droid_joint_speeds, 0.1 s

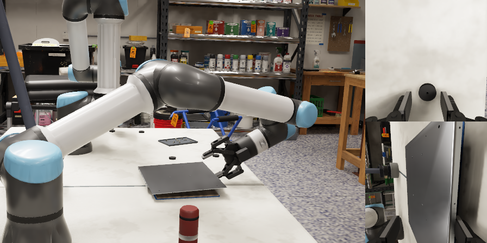R joints 24 65 38 41 73 -81, 534 16 59, -89 -8 -45, 45 4 -89, 70. L joints -87 1 140 141 90 -92, 208 763 40, 0 0 -100, 8 100 0, 40. Camera 232 -1391 485, 14 97 -19, 99 -13 4

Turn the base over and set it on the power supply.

[0.00, 0.01, 0.02, 0.03, 0.00, 0.00, 0.18, 0.00, 0.00, 0.00, 0.00, 0.00, 0.00, 0.53]
